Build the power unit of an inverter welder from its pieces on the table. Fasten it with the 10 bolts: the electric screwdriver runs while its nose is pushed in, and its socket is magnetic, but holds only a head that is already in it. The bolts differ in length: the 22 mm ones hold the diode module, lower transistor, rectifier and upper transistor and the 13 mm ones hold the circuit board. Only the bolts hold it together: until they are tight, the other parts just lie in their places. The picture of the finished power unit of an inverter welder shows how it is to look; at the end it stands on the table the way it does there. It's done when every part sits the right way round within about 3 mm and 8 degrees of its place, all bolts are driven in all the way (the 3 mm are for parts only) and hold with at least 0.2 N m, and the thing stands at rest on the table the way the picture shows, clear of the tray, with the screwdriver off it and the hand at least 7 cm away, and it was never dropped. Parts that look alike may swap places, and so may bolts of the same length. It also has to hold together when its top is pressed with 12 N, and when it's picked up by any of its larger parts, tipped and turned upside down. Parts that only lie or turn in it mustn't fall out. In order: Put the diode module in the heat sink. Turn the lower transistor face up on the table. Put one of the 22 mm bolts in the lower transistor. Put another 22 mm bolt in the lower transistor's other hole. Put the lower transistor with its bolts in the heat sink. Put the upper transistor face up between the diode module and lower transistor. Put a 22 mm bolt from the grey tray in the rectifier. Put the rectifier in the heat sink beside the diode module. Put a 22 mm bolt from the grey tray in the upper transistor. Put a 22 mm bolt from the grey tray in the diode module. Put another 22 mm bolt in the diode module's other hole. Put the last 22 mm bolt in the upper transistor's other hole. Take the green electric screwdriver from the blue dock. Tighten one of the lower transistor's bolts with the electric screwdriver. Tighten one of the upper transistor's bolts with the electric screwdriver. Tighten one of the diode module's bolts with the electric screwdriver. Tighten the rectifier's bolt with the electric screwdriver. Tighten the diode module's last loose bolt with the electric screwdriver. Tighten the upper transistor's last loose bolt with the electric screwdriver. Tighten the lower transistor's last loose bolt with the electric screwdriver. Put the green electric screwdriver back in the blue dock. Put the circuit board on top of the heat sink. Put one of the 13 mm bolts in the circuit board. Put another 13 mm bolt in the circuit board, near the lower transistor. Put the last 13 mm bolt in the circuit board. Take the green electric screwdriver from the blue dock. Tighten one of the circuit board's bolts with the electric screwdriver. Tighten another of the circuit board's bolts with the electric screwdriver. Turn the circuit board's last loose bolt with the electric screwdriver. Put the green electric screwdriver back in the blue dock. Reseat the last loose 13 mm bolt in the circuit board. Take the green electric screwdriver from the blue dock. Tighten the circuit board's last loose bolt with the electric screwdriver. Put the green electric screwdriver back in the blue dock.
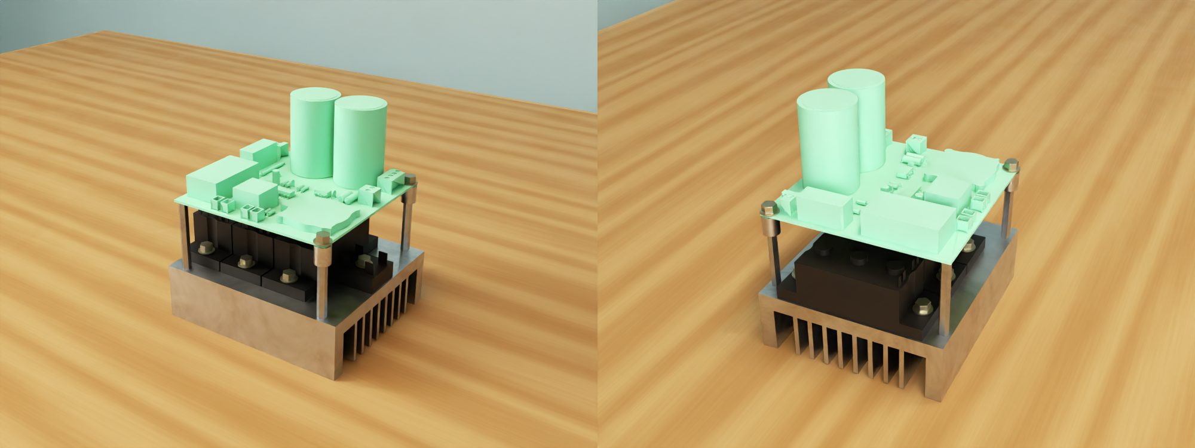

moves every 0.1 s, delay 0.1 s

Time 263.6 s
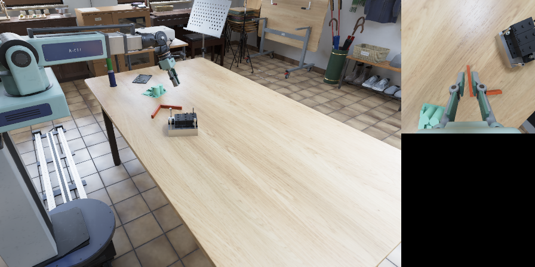C533 R470628567536593493475502403015e432572556

B500571499
B500573499
B500574499
B500574499
B500574500
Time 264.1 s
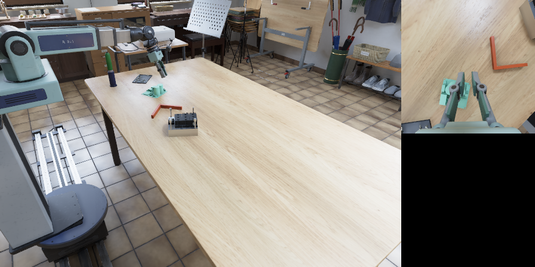C533 R450628599536593493475502403015e412572588

B500574500
B500573499
B500572499
B500569499
B500566499
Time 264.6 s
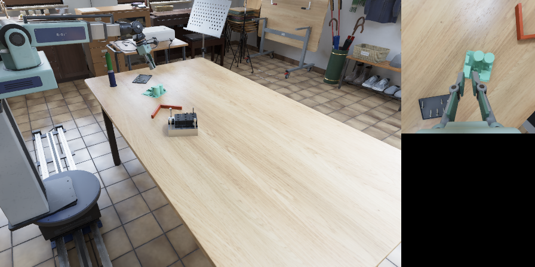C533 R429628631536593493475502403015e391572620

B500563499
B500559499
B500555499
B500550500
B500545500
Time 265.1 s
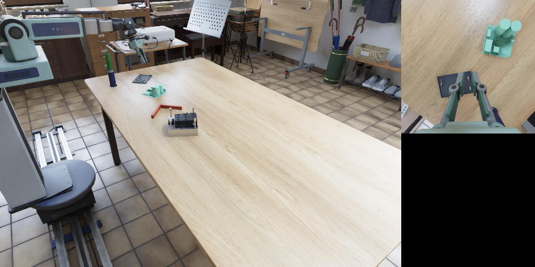C533 R411628659536593492474502403015e373572648

B500540500
B500534499
B499527499
B499521500
B500515500
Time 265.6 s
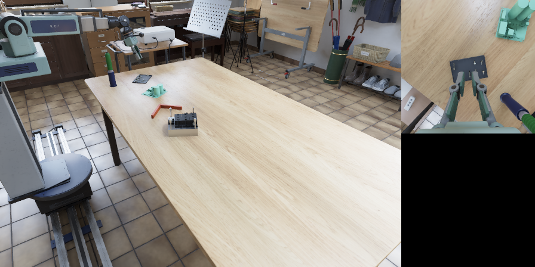C533 R400628675536593492474502403015e362572664

B501508500
hold
hold
hold
hold
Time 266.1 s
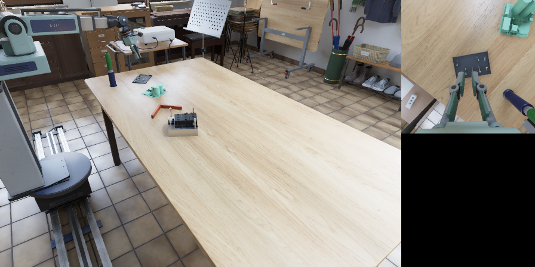C533 R398628679536593492474502403015e360572668

hold
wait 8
R499504500500500499500
R498514501499500494500
R496528503497499489500
R496542506495499484500
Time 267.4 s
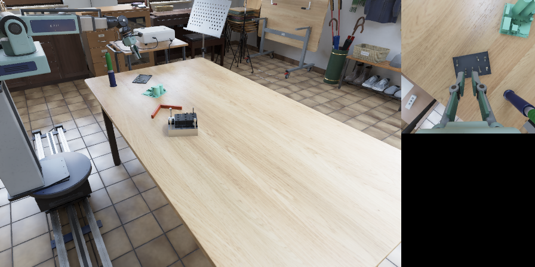C533 R398630679537592492474502403015e359574668

R497551508495499481500
R498554509495499479500
R497550508495499480500
R497541507496499485500
R498529505498499491500
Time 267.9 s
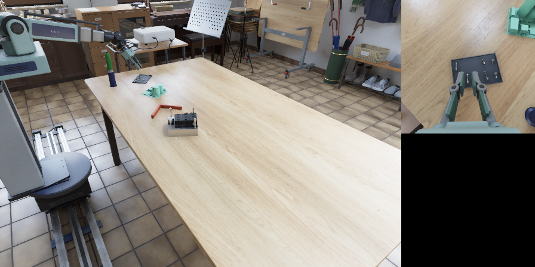C533 R398650681560579486476501403015e348597673

R499517502
hold
hold
hold
hold
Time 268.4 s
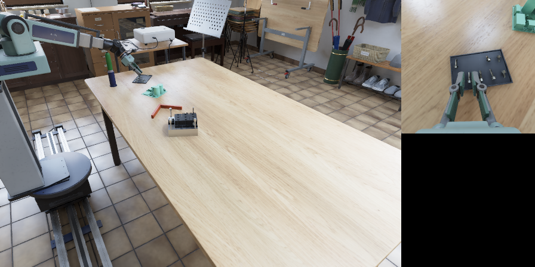C533 R397658683566573485477501403015e344606675

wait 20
R500502499500501500500
R500503499
R500505498
R500505499
R500506499
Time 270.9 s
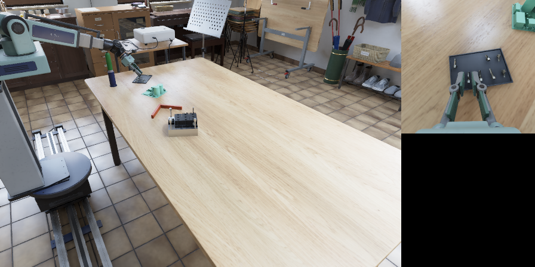C533 R397659682566573485476501403015e345606675

R500506500
R500506500
R500505500
R500504500
hold
